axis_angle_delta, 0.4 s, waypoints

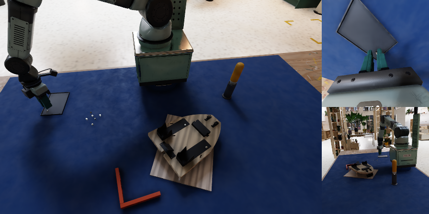R 139 -555 40, 4 -4 -100, 65 76 0, 15. Camera 740 -129 633, -65 12 -75, 16 99 2

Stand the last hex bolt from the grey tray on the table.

position: 0.2 0.0 -2.3; rotation: -0.08 -0.11 0.99 0.9; gripper: 1.1
